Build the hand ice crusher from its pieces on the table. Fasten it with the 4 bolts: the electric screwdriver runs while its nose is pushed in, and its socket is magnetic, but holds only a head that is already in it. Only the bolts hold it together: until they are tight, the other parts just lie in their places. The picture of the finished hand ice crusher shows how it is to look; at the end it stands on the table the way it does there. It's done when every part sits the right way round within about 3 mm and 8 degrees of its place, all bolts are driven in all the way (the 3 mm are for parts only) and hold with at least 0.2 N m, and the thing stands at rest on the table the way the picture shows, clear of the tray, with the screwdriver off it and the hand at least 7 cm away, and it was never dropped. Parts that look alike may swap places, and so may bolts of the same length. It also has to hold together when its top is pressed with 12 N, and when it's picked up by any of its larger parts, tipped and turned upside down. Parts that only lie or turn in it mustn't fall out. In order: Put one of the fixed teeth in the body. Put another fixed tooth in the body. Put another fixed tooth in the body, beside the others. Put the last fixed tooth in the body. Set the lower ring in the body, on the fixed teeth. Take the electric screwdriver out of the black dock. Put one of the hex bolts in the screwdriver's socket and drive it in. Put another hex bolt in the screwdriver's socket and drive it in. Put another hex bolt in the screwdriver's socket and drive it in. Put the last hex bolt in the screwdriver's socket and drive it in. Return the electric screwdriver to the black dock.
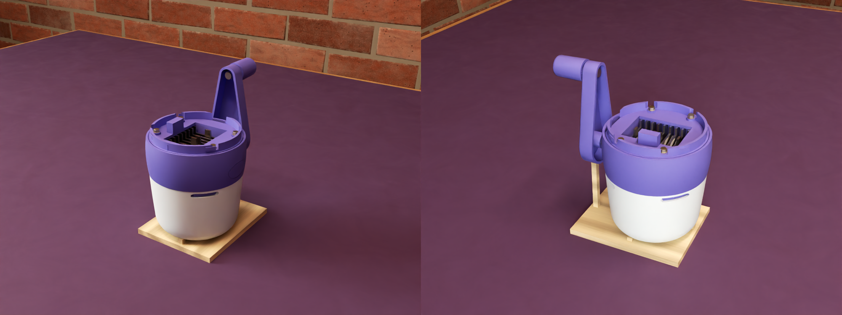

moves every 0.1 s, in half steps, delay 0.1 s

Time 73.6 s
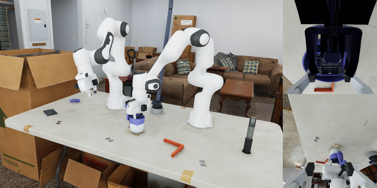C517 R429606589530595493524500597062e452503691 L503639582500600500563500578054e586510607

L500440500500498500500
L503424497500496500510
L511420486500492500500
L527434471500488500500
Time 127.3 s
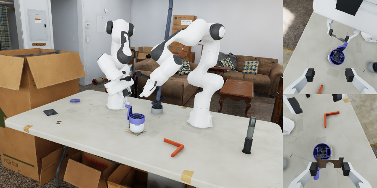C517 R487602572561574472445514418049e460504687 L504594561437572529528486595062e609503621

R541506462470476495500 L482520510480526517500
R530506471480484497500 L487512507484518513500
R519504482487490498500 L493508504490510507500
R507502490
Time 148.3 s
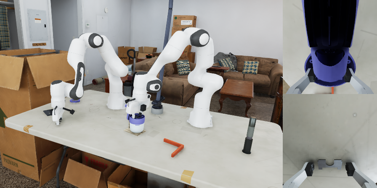C517 R363667610499600501510501401064e409527665 L501640585493600504563502577054e585511606

hold
hold
Re491502508
hold
R499504501
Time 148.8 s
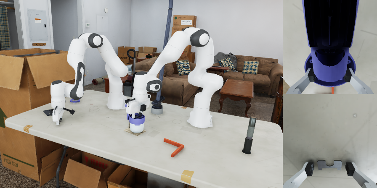C517 R363666610499600501510501401064e408527666 L501640585493600504563502577054e585511606

R500506500500500500476
hold
hold
hold
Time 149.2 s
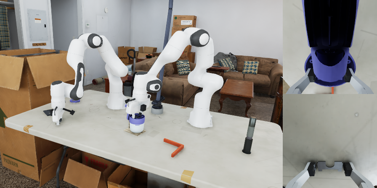C517 R363667610499600501510501401049e408527665 L501640585493600504563502577054e585511606

hold
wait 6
Re489502511
hold
R500500500499500499500
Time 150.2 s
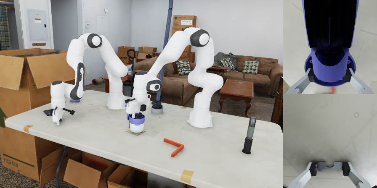C517 R363667610499600501510501401049e407527667 L501640585493600504563502577054e585511606

hold
hold
hold
hold
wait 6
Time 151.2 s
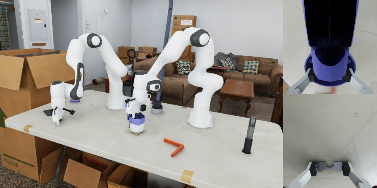C517 R363667610499600500510500401049e407527667 L501640584493600504563502578054e585511606

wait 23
R500494500
R500478500
R500456500500508497500
R499434499500524494500
R499418499500540492500
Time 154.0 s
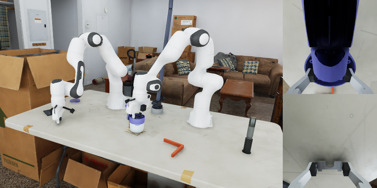C517 R363661610500600500506500400049e410523671 L501640585493600504563501577054e585511606

R504408496499552487500
R514410494500558486500
R528420492503560483500
R545432486504560482500
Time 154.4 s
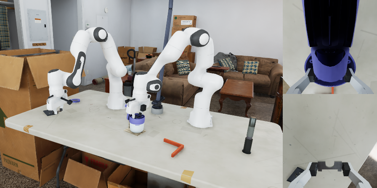C517 R365643609508600498468501405049e420514677 L501640584493600504563501577054e585511606

R561444479506562483500
R575454474506560483500
R587464471509558483500
R589472471510558482500
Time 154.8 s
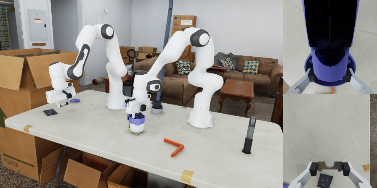C517 R378632605519598496430510429049e431509680 L501640585493600504563501577054e585511606

R594478470510558482500
R592478468511556483500
R594476467513556482500
R594476467514556480500
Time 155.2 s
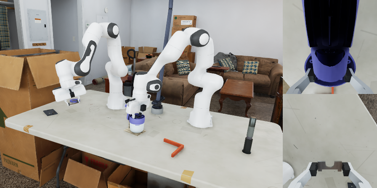C517 R398627599528596494409525467049e438507681 L501640585493600504563501577054e585511606

R595478468516554482500
R594478470517554480500 L500494500
R594478470517554480500 L500480500
R592476471520552480500 L500462500501500501500
